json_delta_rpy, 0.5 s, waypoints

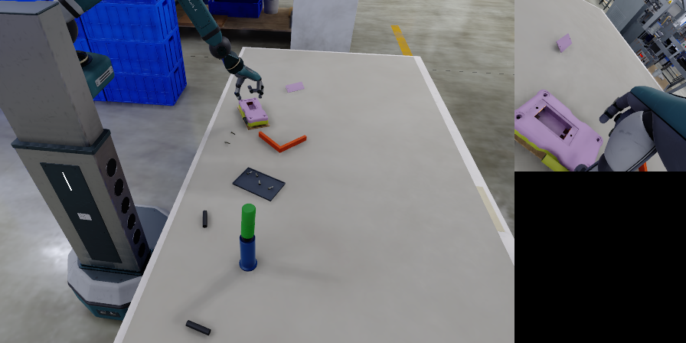R 296 -539 875, -2 4 -100, 38 -92 -4, 45, tips 15 6 122, 15 89 124, 7 43 74. Base. Camera -902 -732 1551, 74 10 -66, 14 -99 0

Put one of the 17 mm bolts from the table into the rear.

{"arm": {"position": {"x": -101.5, "y": 29.5, "z": -1.2}, "rotation": {"roll": 2.1, "pitch": 5.4, "yaw": -1.3}, "grip": 0.14, "thumb": {"thumb_x": 2.2, "thumb_y": 22.2, "thumb_z": -15.2}, "index": {"index_x": 2.0, "index_y": -23.2, "index_z": -16.3}, "middle": {"middle_x": 0.0, "middle_y": 0.0, "middle_z": -0.1}}, "base": {"forward": -0.2, "left": 0.0, "turn_left": 0.0}}
